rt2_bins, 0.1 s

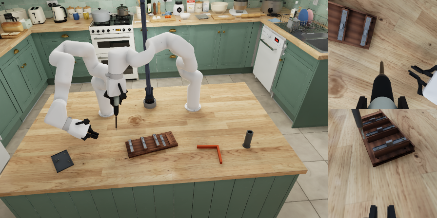R 430 -338 112, 0 81 -59, 98 -11 -16, 11. L 417 -171 341, 2 -15 -99, 49 -86 14, 34. Camera 1444 44 1028, -80 4 -60, 7 100 -3

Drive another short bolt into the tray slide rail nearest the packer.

0 130 120 127 120 143 113 223 126 145 125 131 128 128 255
